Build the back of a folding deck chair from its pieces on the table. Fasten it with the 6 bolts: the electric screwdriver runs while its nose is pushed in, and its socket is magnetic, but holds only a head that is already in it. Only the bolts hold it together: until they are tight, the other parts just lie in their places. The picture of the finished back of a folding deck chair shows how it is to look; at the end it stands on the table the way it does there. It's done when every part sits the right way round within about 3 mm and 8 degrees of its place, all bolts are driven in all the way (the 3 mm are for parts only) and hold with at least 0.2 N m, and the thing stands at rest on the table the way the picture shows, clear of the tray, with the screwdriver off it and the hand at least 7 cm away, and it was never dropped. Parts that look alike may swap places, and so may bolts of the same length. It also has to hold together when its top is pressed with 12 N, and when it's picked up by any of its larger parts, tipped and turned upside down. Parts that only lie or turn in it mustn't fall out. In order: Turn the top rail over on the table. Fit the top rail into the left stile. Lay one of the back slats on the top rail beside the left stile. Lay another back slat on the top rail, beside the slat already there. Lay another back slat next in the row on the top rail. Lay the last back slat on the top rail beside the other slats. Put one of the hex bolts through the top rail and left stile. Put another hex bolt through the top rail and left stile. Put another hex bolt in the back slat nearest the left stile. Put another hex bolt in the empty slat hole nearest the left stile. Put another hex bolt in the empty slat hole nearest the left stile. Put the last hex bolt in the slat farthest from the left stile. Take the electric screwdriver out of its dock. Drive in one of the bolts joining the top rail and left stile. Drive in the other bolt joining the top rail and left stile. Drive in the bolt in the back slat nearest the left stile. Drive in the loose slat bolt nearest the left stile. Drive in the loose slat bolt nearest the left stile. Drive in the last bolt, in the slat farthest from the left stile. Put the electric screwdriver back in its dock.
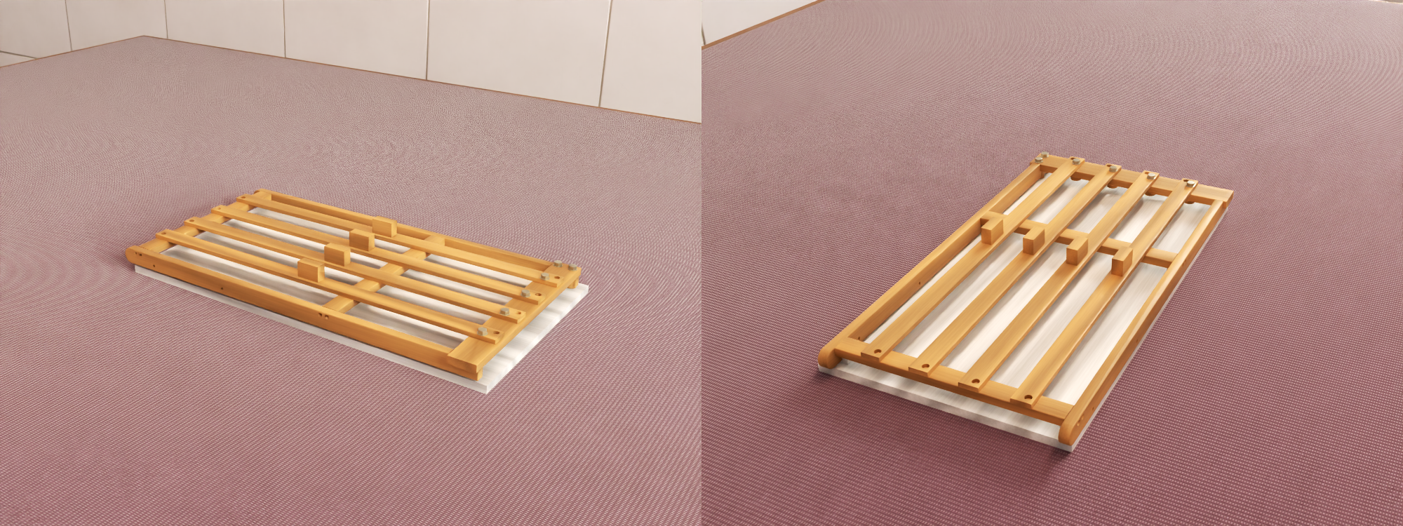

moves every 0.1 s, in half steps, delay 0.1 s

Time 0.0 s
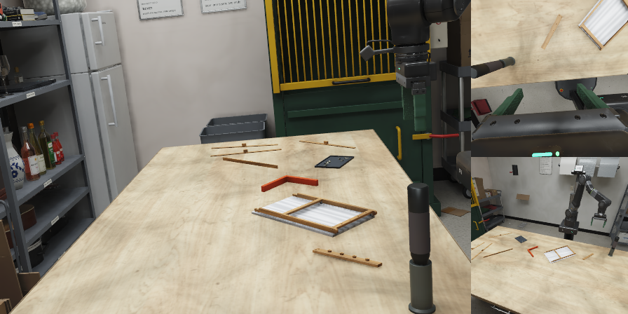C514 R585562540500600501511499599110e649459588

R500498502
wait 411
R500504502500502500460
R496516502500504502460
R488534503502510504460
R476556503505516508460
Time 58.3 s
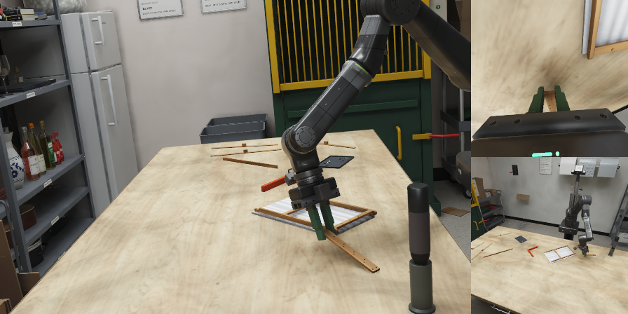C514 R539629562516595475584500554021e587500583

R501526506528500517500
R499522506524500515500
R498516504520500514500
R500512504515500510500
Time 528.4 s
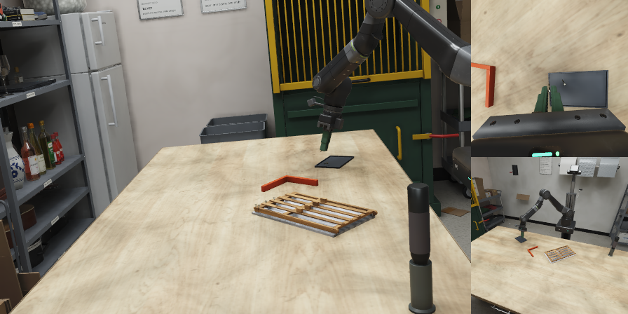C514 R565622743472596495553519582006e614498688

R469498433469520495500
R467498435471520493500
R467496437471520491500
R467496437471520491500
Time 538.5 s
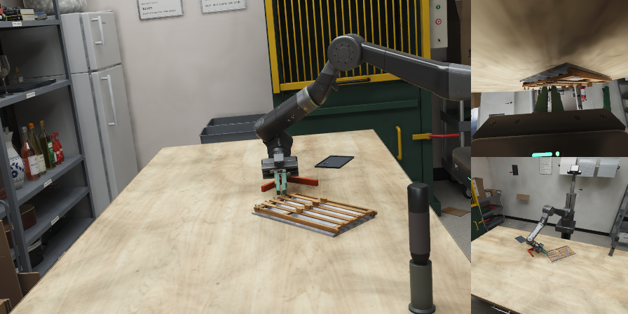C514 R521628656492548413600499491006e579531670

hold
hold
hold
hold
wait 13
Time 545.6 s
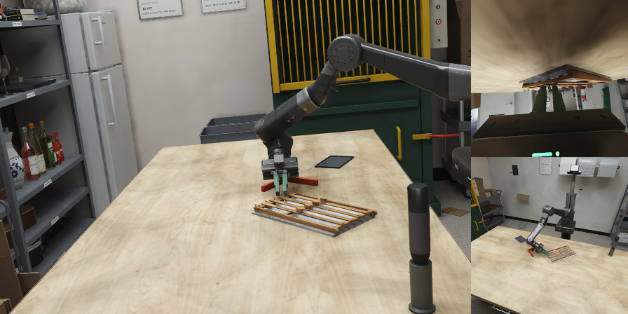C514 R521629655492549413600499491011e579532670

hold
hold
hold
hold
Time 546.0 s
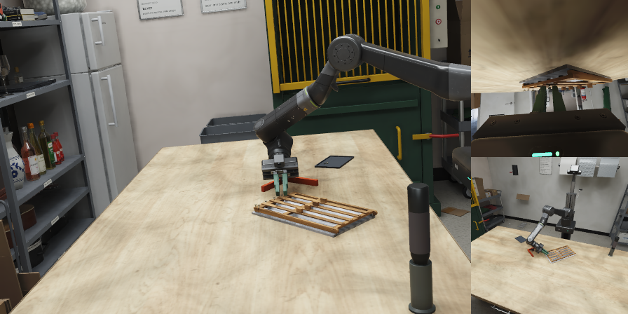C514 R521629655492549413600499491011e579532670

hold
hold
hold
hold
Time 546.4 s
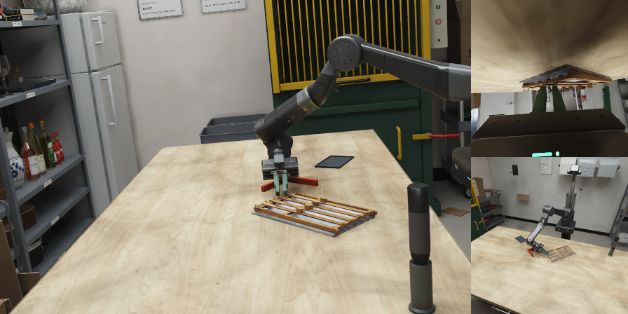C514 R521629655492549413600499491011e579532670

hold
hold
hold
hold
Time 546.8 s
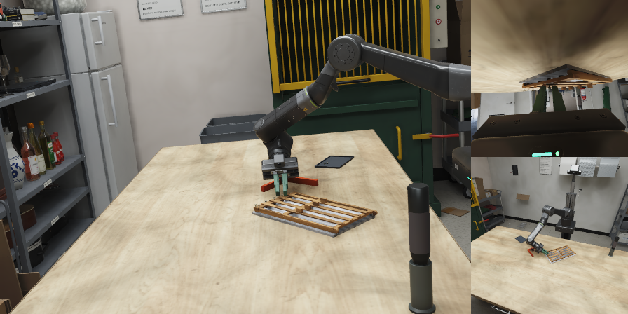C514 R521629655492549413600499491011e579532670

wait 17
R502492500
R502478500
R507460507505498506500
R514444521509496511500
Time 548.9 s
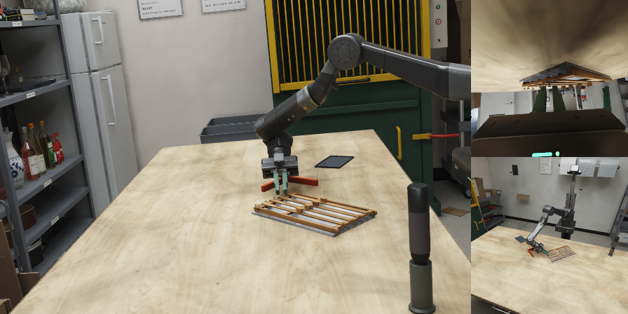C514 R521626656492549413600500491011e581528669

R522448536514494517500
R529470549518490522500
R534490557521486526500
R534500559523486526500
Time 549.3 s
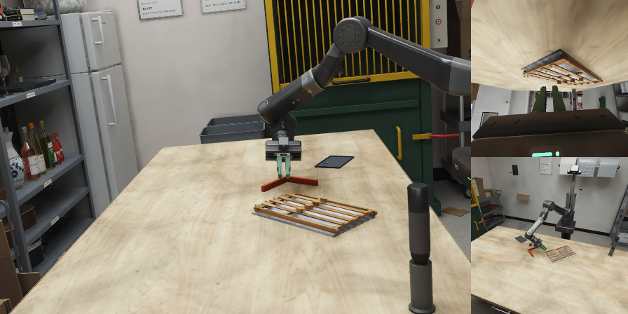C514 R526617665489558419599515498011e587517672

R534504559525486526500
R534504559525484524500
R535502561525482524500
R534504559525482524500
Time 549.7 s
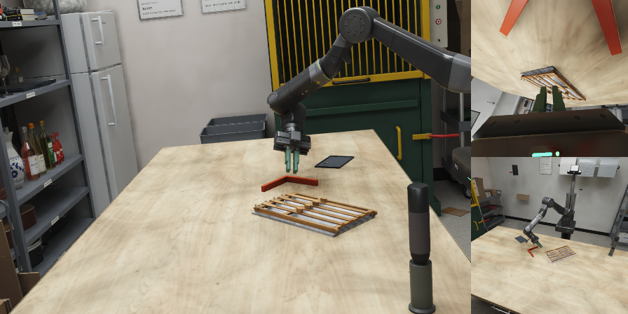C514 R533618679486569429594533513011e592511676

R532502559524482522500
R530502557524482520500
R532502557524482520500
R532500557524482520500
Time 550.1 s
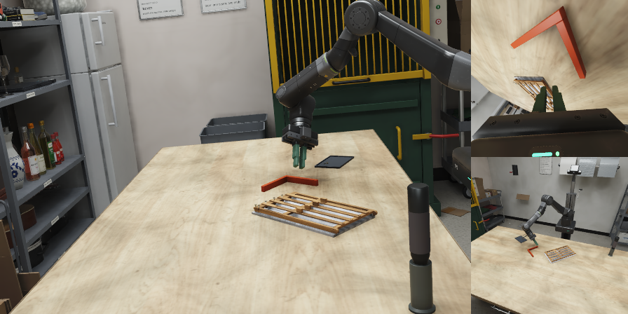C514 R540619692482578440584544533011e597507679

R532500559526480519500
R532500559526480519500
R533500561526480517500
R533500561526480515500
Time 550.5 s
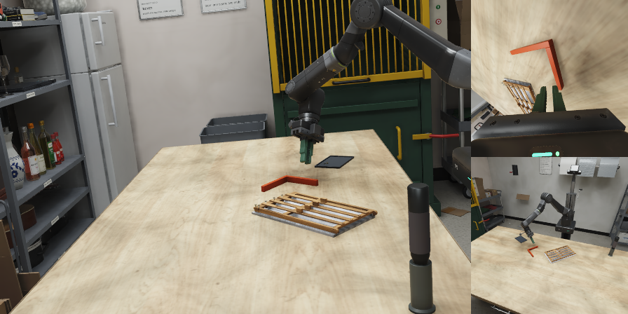C514 R546620704478585451572548550011e602504681

R533500561526478515500
R535500561528478513500
R535500561528478513500
R530498557528478513500
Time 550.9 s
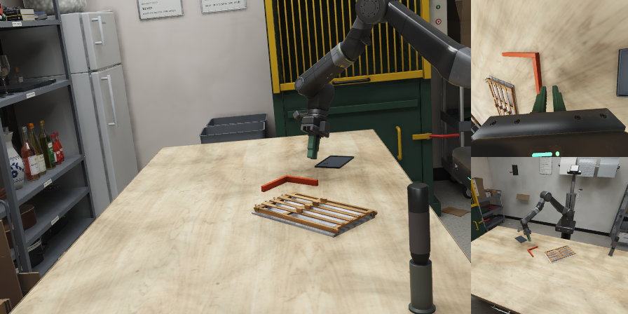C514 R554620720475591467555542573011e608501685

R532498559527478511500
R532498559527478511500
R533500561529478509500
R532500559529478509500
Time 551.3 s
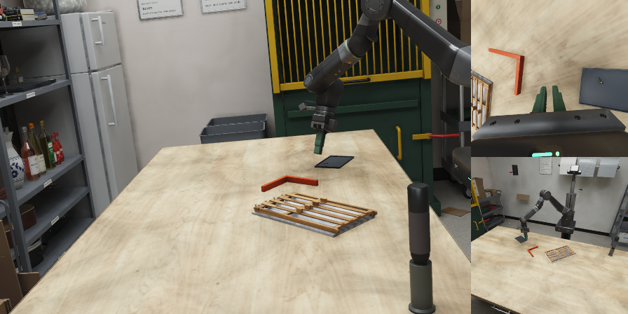C514 R561621733471594481537530588011e613499688

R532500559527478507500
R532500559529478507500
R532510557529478505500
R530528551524480503500
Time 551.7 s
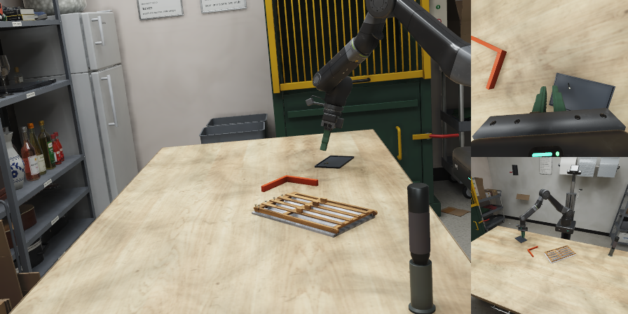C514 R568621747467594496520511597011e617499692

R522536536518486502500
R512530517510492503500
R504520502504498502500
R504512498
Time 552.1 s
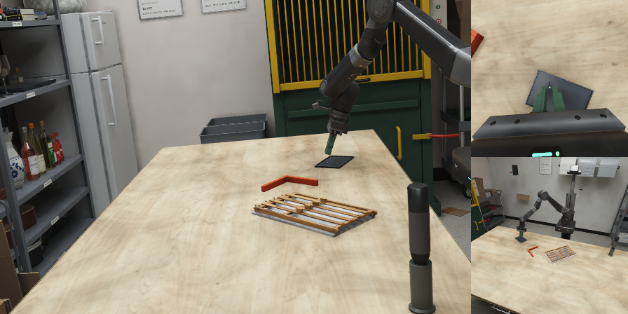C514 R572628754465594503510501599011e617502695

R502504498
hold
hold
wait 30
R500502498
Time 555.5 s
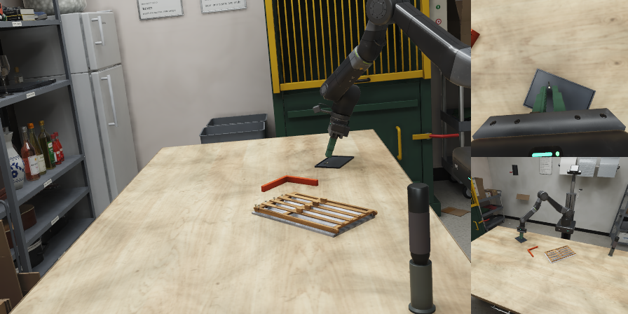C514 R572630754465594504511500599011e617503696

R498512498
R498520498
R498522498
R496518498
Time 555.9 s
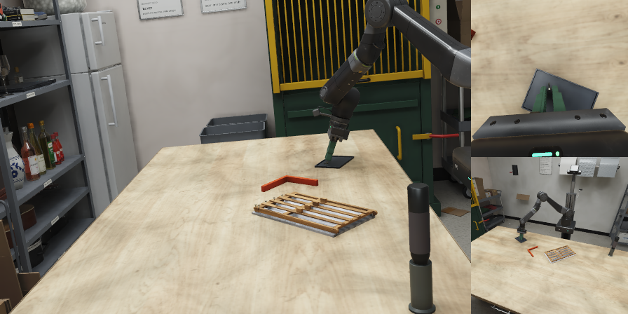C514 R571633754466594503511500599011e616506696

R498514498
R500508498
R502502498
hold
hold
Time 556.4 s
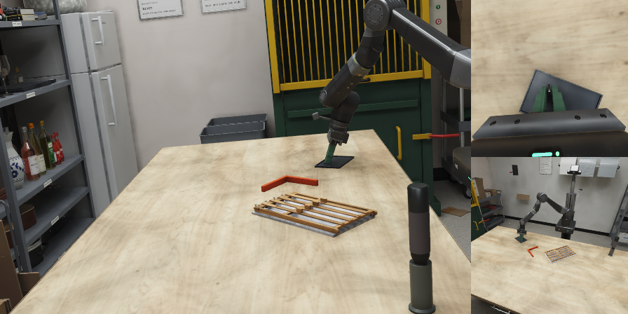C514 R571636754465594504511500599011e615508697

hold
hold
hold
R502502498500500500497
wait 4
R502502498500500498497
hold
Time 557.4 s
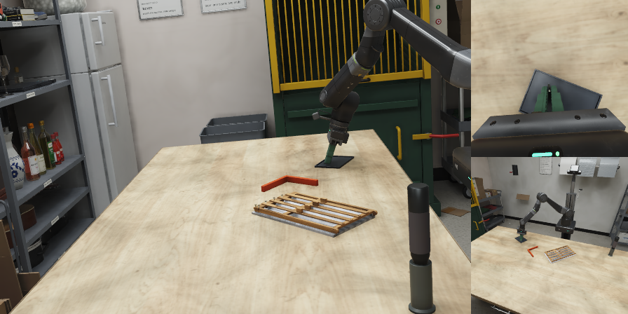C514 R571636754465594504511500599007e615508697

hold
hold
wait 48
R502494498
R502480498
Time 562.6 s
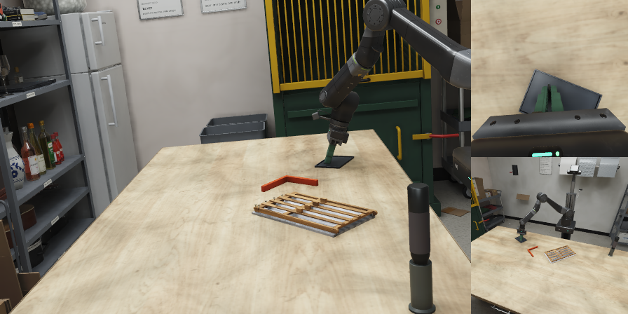C514 R571636754466594504511500599006e614508697

R497456490496504500500
R492432481490508499500
R484436467484512498500
R477460454477518496500
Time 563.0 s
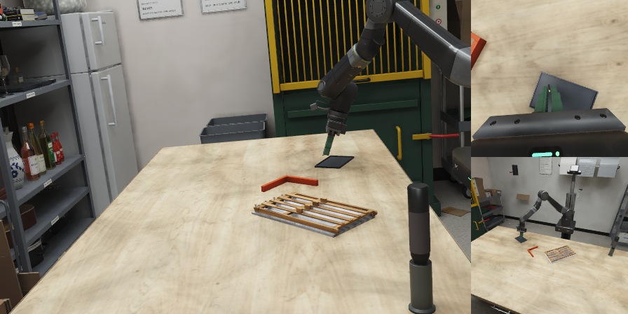C514 R569624750467594499516507598006e616500693

R474482448473522495500
R476490448471524493500
R478496446471524491500
R476498446471522491500
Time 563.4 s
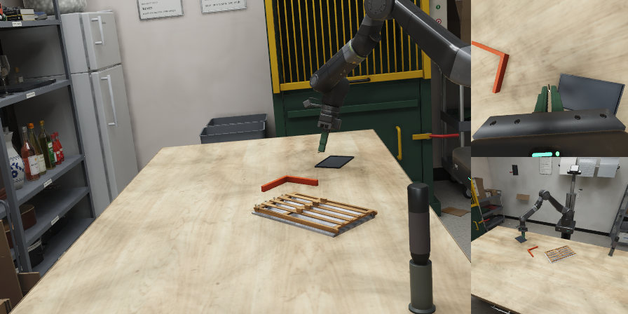C514 R564622740470594486532524592006e614500690

R474496446473522491500
R474496444473522491500
R474496444473522489500
R474498446473522489500
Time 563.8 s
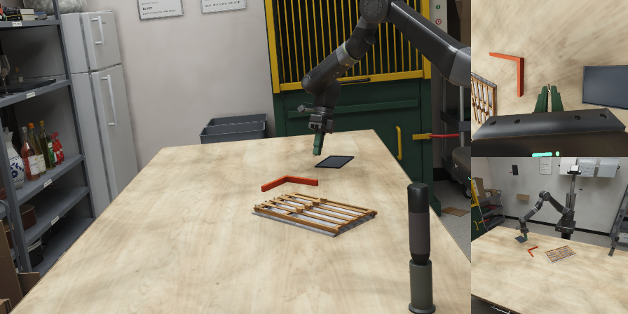C514 R557621727474592469552540576006e609502688

R474498446474522487500
R474498444474522487500
R476498444474522485500
R476496446474522485500
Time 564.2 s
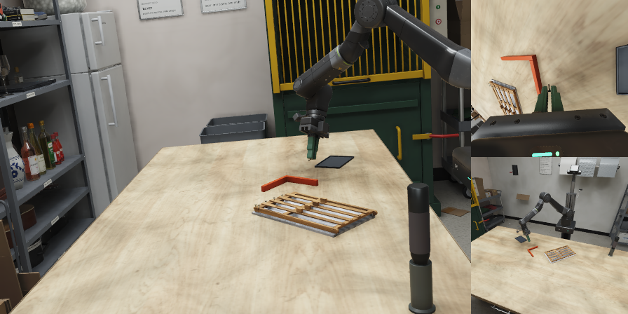C514 R552621716477588457566546559006e605505686

R476494446474520483500
R478496448474520483500
R476494448474520483500
R474492446474518481500
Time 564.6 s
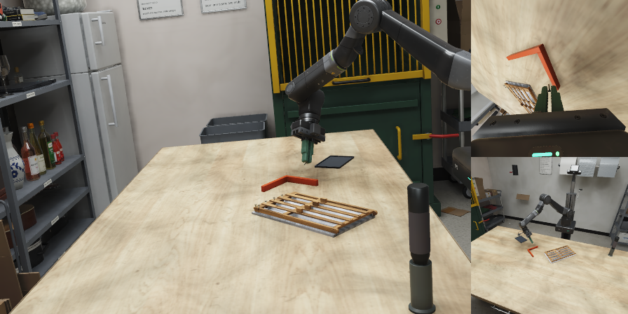C514 R546620705481581444580546538006e601508685

R474492446476518480500
R476494446476518478500
R476492446476518478500
R476492446476516478500
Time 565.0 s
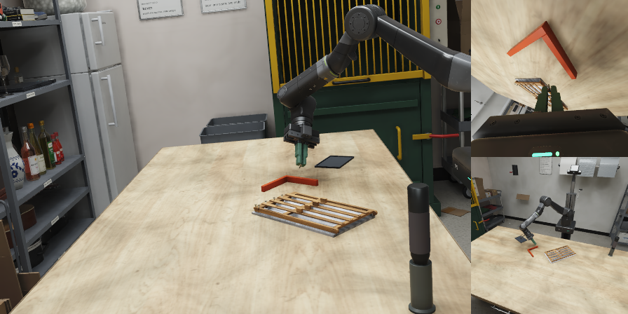C514 R539619692485570431592535516006e595513682

R474492446477516476500
R474494444477516476500
R474496446477514476500
R474496448477512474500
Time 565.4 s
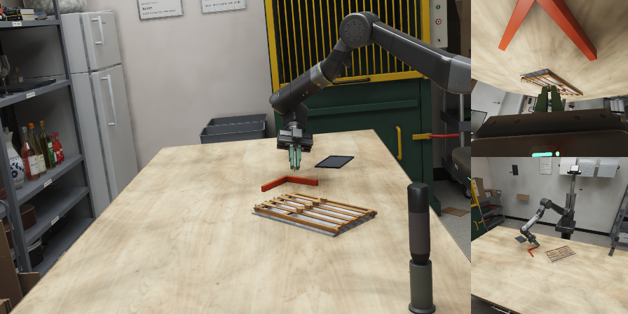C514 R533618680489560421598518500006e590519679

R477506452477512476500
R479524454480512478500
R484532467486508483500
R494528485493504493500
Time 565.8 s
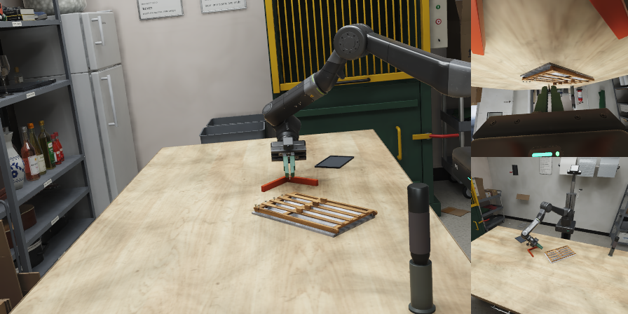C514 R528622671492549413600501491006e585527678

R501518494
R502510498
hold
hold
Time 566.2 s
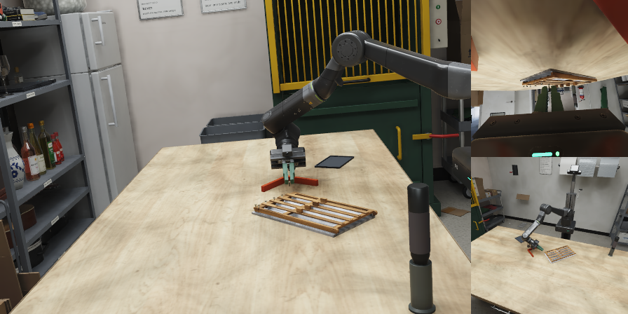C514 R528625671492549413600500491006e585530678

hold
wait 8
R502500498
hold
hold
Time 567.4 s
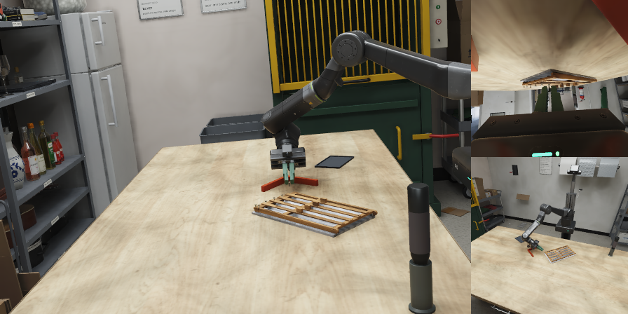C514 R528625671492549413600500491006e585530678

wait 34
R499498492
R500500482500500498500
R499500470502500496500
R495502456502500496500
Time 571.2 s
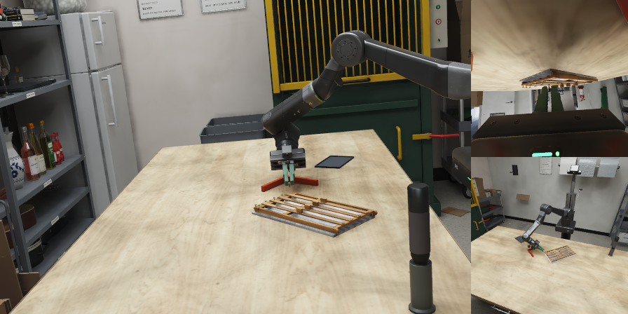C514 R528626668492549413600499491006e584530678

R496502458502500496500
R499504474
R501504488
R501504492
